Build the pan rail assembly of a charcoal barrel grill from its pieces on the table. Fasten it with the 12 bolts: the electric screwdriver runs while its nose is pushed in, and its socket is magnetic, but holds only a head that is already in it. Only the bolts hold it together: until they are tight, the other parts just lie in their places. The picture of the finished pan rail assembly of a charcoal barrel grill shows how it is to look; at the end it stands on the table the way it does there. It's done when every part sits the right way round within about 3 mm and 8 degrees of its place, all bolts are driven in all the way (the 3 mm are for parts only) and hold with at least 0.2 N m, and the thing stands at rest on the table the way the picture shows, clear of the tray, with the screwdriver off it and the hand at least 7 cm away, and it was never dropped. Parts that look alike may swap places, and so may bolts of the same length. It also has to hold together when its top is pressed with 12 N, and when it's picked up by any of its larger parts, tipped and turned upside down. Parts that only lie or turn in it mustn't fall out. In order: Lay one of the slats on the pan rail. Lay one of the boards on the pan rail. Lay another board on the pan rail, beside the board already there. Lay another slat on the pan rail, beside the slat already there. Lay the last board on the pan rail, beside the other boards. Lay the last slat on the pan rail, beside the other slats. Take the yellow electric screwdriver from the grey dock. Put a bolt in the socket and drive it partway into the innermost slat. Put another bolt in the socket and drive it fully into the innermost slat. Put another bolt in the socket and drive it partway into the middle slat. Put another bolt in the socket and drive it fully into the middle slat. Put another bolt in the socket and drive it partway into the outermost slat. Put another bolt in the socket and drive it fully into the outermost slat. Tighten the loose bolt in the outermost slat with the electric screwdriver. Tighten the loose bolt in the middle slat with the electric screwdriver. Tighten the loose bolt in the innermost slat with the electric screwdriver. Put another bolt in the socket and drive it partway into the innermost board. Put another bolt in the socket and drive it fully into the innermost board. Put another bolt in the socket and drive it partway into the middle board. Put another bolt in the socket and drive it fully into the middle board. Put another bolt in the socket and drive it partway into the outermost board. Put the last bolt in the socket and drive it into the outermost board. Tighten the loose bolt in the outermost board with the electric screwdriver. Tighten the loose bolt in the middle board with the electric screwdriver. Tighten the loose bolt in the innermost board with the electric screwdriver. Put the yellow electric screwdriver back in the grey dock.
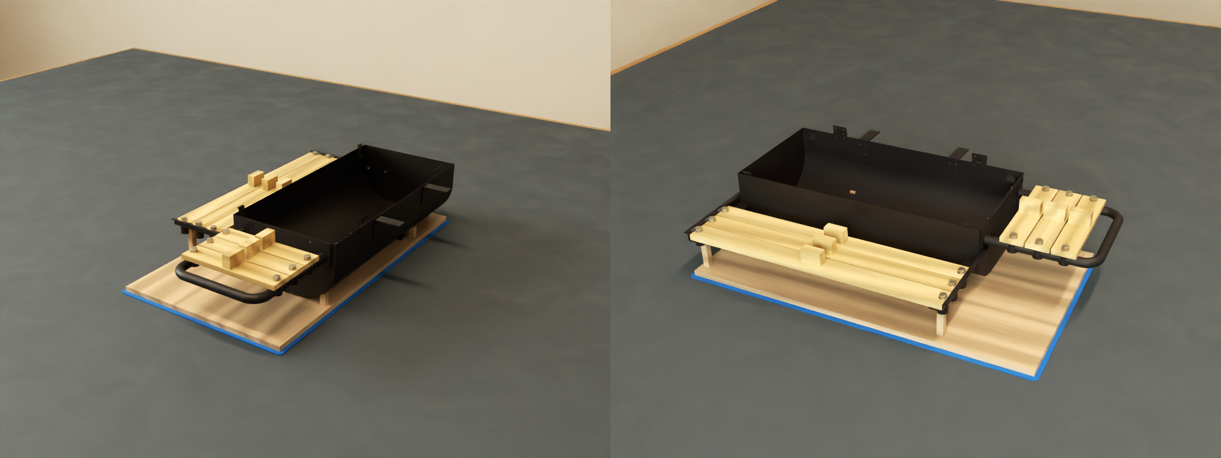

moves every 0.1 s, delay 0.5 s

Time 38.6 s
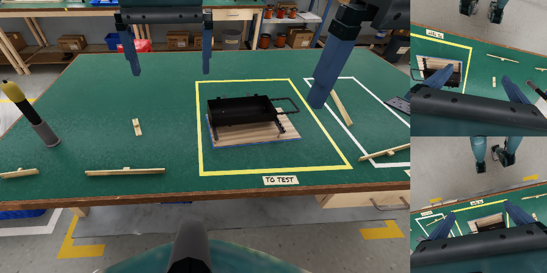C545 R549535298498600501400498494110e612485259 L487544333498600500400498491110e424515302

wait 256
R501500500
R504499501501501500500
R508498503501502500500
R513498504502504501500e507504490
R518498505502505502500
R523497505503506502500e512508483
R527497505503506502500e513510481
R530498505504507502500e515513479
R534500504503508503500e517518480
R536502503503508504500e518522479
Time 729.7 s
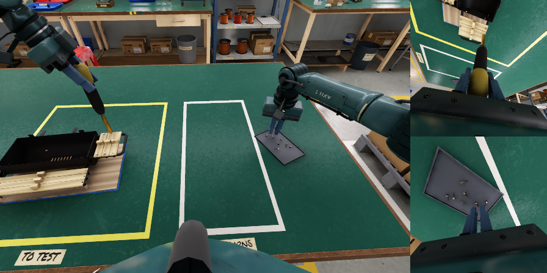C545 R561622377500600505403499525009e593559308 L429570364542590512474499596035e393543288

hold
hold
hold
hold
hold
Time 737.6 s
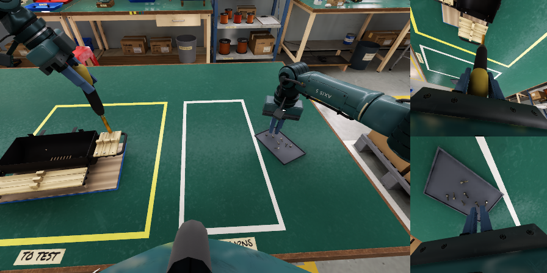C545 R561622377500600505403498525009e593558308 L428570364543590512474500596035e393545288

R500504500
R500503500
R500503500
R500503500
R500503500 L500505500
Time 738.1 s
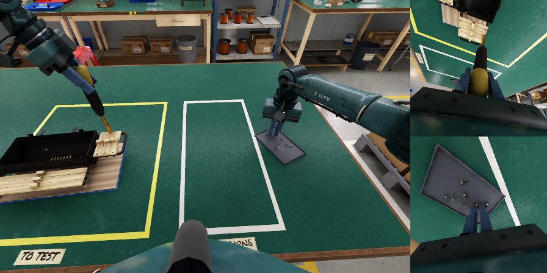C545 R561624377499600505403498522009e593559308 L428571364543590512474499596035e393545288

R500503501
hold
R500501500
L500504501
hold
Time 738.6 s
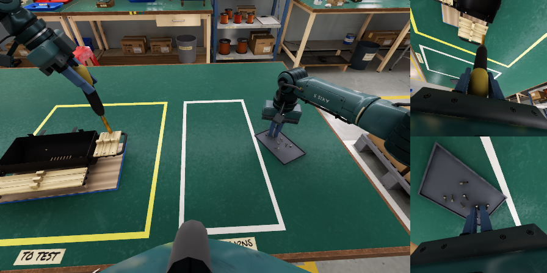C545 R561626377499600505402498522009e593560308 L428571364543590512474499596035e393545288

hold
hold
hold
hold
hold
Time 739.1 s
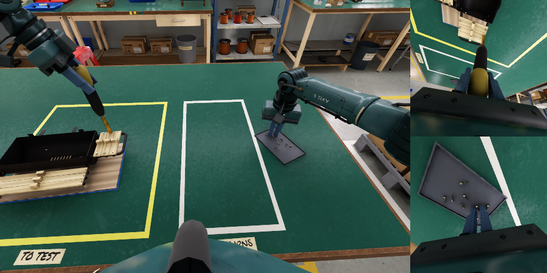C545 R561626377500600505402498522009e592560308 L428571364543590512474500596035e393545288

hold
hold
R500501501500500500491
hold
hold
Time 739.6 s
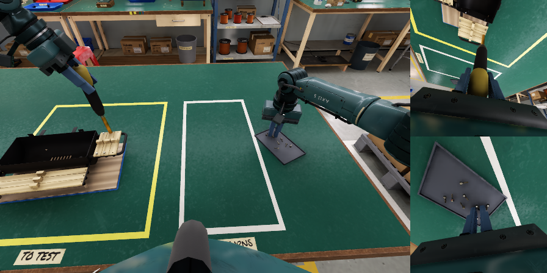C545 R561626377499600505402498522009e593560308 L428571364543590512474500596035e393545288

hold
hold
hold
hold
hold
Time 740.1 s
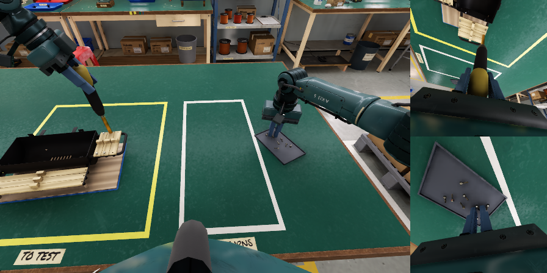C545 R561626377499600505402498522009e592560308 L428571364543590512474500596035e393545288

hold
hold
hold
hold
hold
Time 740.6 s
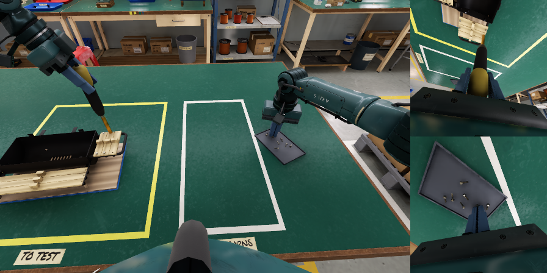C545 R561626377500600505402498522002e592560308 L428571364543590512474500596035e393545288

hold
hold
hold
hold
hold
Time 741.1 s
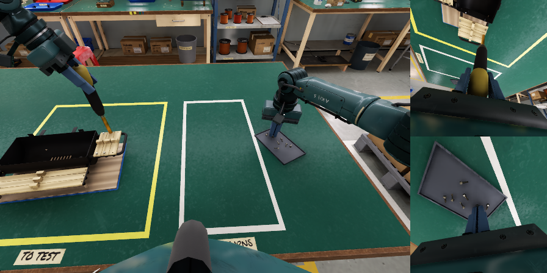C545 R561626377500600505402498522002e592560308 L428571364543590512474500596035e393545288

hold
hold
hold
R500498500 L500502500
R500492500 L500494501
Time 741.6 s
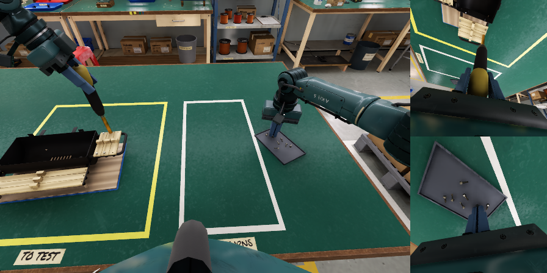C545 R561626377500600505402498522002e592560308 L428571364543590512474500596035e393545288

R498486498499502502500 L500484500
R493482492498506507500 L502473499500499500500
R488482483496510514500 L510467496500496501500
R483489475494515520500 L525477489500490501500
R478495471493518525500 L538489483500485502500
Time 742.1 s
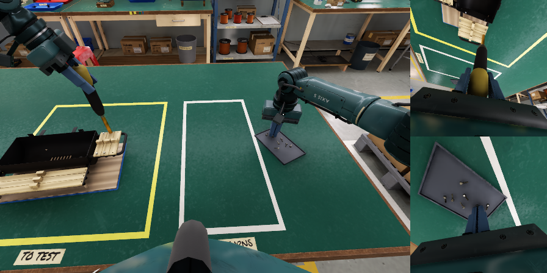C545 R561625377500600505402498522002e593560308 L428570364543590512474500596035e393545288

R476497468492520526500 L543497479499482502500
R476496468490520527500 L546499478499481501500e498500498
R475497468488519527500 L546501478499481501500
R474497468487517527500 L547501478499481501500
R475498468485516526500 L547501478498481501500
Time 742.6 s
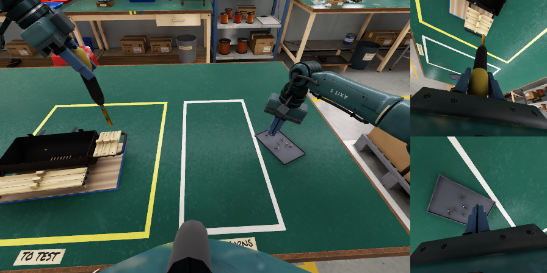C545 R556618369478598500410480539002e600559304 L435560361540590516464500593035e394541289

R477495469483515526500 L547499479499481501500
R477494469482513526500 L547500478500481501500e520491516
R477494469481512526500 L547499478501481500500
R478494468480510525500 L546499479501481499500
R480494468478508525500 L546499480501481499500
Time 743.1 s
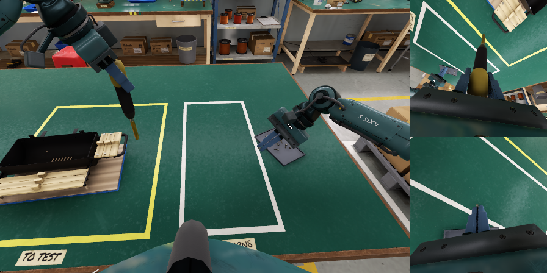C545 R543617352436577497445457571002e613568291 L459561350530592526435499576035e394543289

R481493469478506525500 L546498479501481499500
R481492471479505524500 L547498478501481499500e544485518
R483492475481504521500 L547499478502480499500
R484494480485503517500 L545499479502481498500e550483512
R484496487490501511500 L541499481502483498500e546477506
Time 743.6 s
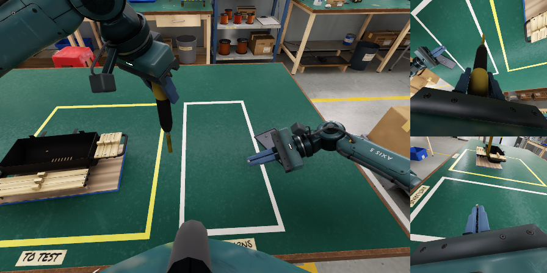C545 R532614336408539494481470593002e618577278 L483562339519592535413498550035e405540298

R483499493495500506500 L532503485501486499500
R483500497 L518509491501492499500
R487500499 L507510496
R493500500
L500501500
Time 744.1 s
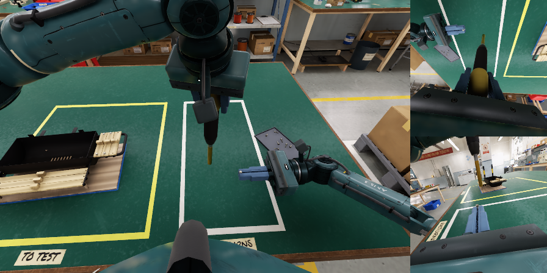C545 R524609324400501494494499600002e617586268 L508561328507590542402499518035e429532307

R500500500
hold
hold
hold
hold
